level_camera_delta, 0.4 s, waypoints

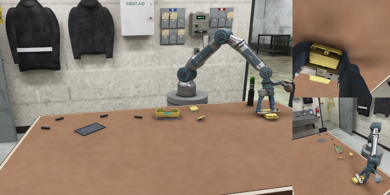R 795 534 1445, 10 94 -32, 99 -13 -6, 72. Base. Camera 550, -1 28 96, 100 2 0

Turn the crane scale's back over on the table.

R498503500500500500490 B500500500
